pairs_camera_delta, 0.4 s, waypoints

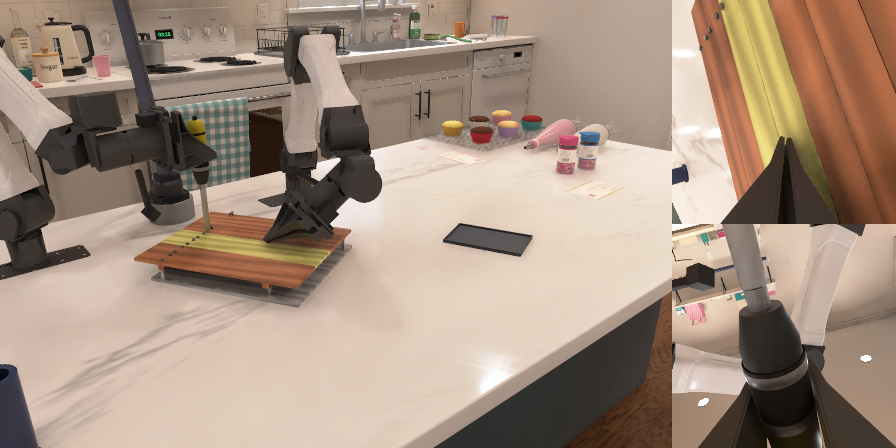R -237 -127 1041, 74 -30 60, -67 -27 69, 31. L -118 23 1017, -71 70 -5, 59 63 50, 2. Camera 1209, -3 -93 -37

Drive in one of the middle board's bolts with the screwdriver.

R: position x=+0 y=+0 z=+0 grip=-10 | L: position x=+0 y=+0 z=+0 rotation rx=+0.1 ry=+0.0 rz=-0.1
